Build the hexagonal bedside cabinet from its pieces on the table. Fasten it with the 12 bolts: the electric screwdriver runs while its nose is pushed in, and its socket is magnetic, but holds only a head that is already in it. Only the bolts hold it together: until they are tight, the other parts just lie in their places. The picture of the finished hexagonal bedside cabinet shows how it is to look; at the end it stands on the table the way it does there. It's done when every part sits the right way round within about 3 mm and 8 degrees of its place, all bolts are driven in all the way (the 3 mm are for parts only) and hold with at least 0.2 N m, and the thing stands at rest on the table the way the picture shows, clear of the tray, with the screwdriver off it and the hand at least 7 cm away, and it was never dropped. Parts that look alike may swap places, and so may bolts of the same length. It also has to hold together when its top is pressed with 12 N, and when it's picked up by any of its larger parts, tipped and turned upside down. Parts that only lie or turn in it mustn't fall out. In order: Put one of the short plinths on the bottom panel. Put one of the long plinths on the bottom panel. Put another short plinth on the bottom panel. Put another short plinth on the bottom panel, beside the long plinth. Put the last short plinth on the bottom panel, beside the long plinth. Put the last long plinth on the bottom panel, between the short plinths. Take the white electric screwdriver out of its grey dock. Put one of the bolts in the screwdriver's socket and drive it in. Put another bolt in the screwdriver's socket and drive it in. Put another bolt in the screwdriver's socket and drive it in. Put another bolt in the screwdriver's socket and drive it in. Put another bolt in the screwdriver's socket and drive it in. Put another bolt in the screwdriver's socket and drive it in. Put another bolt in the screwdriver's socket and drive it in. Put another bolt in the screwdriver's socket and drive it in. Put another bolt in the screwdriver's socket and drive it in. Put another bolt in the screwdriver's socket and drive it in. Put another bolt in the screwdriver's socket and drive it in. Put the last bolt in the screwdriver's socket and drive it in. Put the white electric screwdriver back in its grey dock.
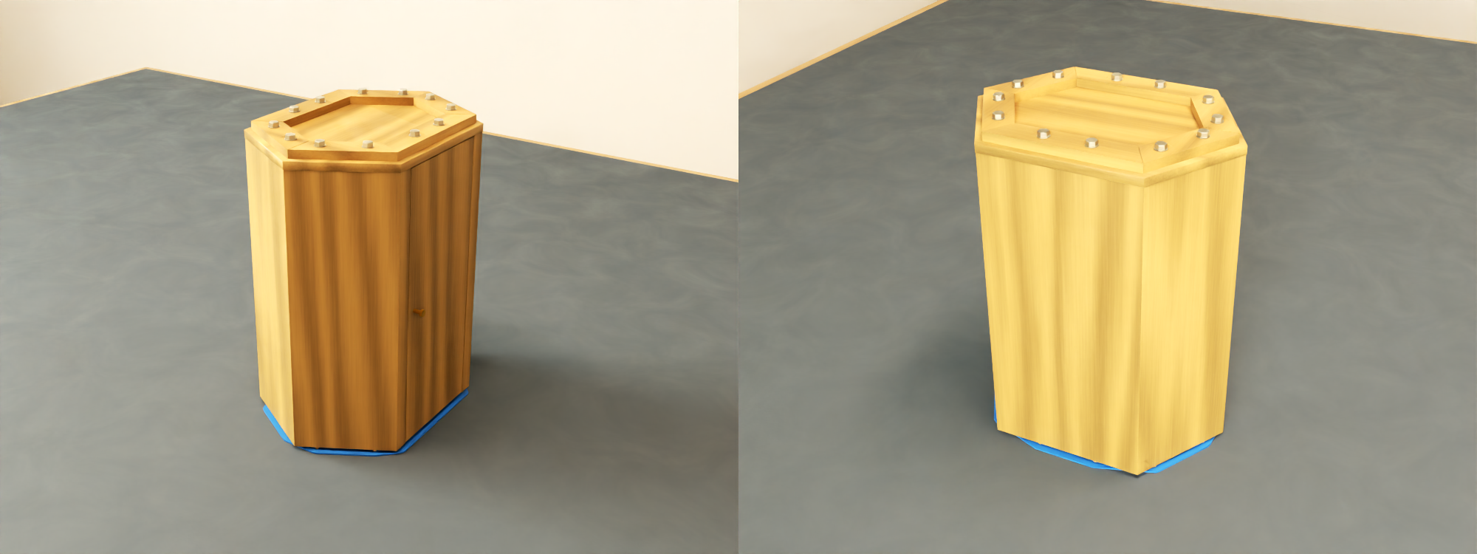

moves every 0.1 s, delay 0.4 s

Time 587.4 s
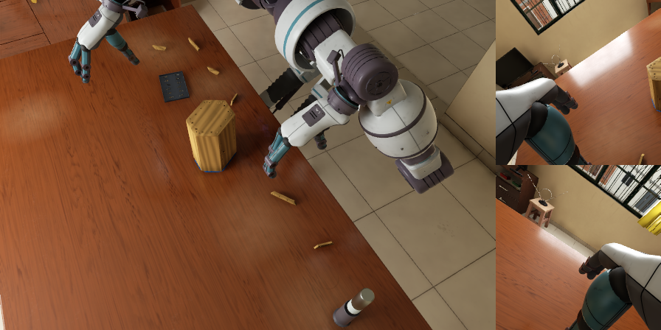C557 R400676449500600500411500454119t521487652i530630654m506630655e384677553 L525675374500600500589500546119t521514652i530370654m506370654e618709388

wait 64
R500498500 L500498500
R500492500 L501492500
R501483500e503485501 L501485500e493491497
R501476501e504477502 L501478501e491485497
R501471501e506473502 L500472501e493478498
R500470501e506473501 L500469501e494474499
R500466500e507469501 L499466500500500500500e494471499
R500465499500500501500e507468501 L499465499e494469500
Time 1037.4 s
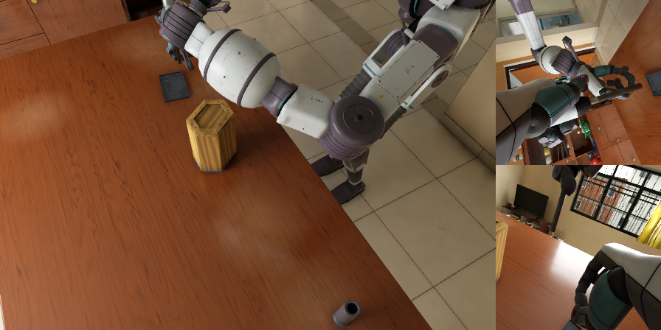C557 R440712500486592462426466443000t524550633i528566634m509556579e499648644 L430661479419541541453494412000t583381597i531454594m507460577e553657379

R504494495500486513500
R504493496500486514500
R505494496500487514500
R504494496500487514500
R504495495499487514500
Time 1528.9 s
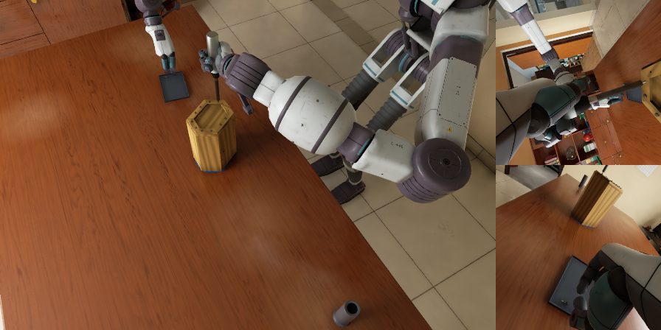C557 R422745526500600498529498404000t524544633i527572636m509555593e489668626 L459672449411537526470496405000t585383598i531458585m507458571e594663355

R503514499505499502500
R501510500
R500506500500499500500
R501503499500495500500
R502501497500490500500
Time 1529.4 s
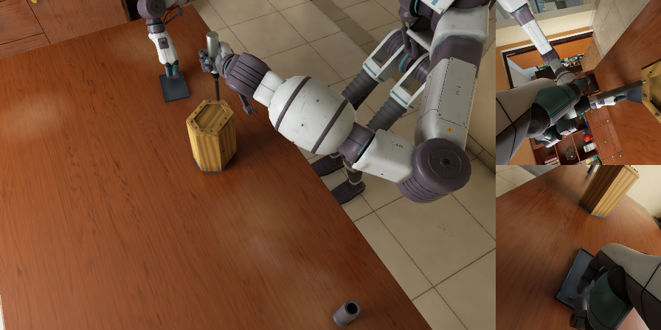C557 R423752526497600509529510405000t524544633i527572636m509555593e488669624 L459672449411537526470496405000t585383598i531458585m507458571e594663355

R502500496499486499500
R502501496498483498500
R502501497496482498500
R502501498495482497500
R502501499495482496500
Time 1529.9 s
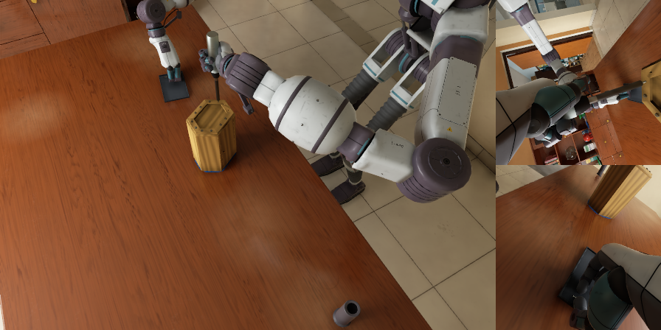C557 R424754525495599509538510408000t524544633i527572636m509555593e486670622 L459672449411537526470496405000t585383598i531458585m507458571e594663355

R502501498496482496500e491503482
R503501498497482497500
R503500498499482498500
R503500498500484499500
R502499498501488499500
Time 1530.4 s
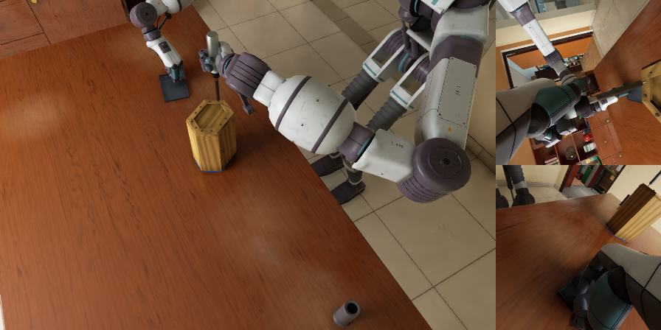C557 R425754524499600500566501425000t524544633i527572635m509555593e483674615 L459672449411537526470496405000t585383598i531458585m507458571e594663355

R501497500501493500500t500501499i500499499
R500493500501497502500t500504499i500497499m500500498
R501490501499499506500t501505498i501495498m500499496
R503487501498500511500
R506486501497500515500t500498501i500502501m500500502
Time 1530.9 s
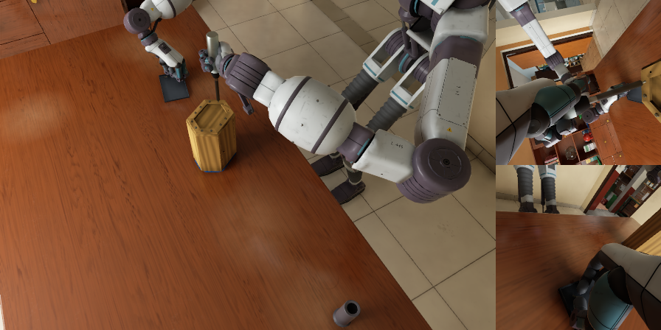C557 R426754523502600498583497445000t524544633i527572635m509555593e480675607 L459672449411537526470496405000t585383598i531458585m507458571e594663355

R508486501496500517500i499503502
R507488501496500516500
R505490501496500513500
R503493501497500509500
hold
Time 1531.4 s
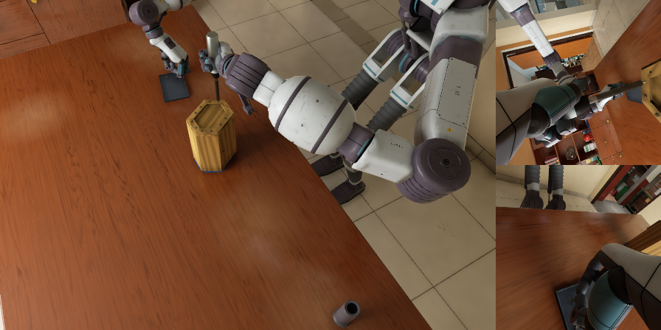C557 R427749523484599495584511446000t525547632i528569635m509554591e482671615 L459672449411537527470496405000t585383598i531458585m507458571e594663355

R500499500
hold
hold
hold
hold
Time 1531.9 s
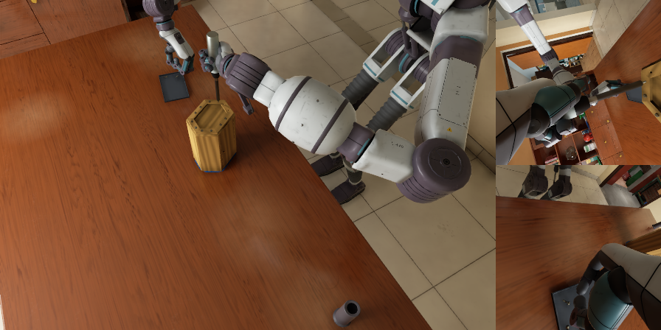C557 R428745523468594491581522445000t524546633i527571636m509554592e488667625 L459672449411537527470496405000t585383598i531458585m507458571e594663355

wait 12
L500501500
L500504500
L500507500
L501508500
L500508500
L500505500
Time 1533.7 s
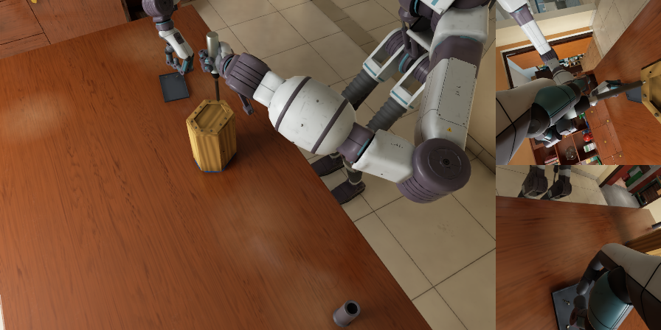C557 R428745523468594491581522445000t524546633i527571636m509554592e488667625 L459673449411537526470496405000t585383598i531458585m507458571e594663355

L500503500500501500500
R500500499 L500504500
hold
hold
hold
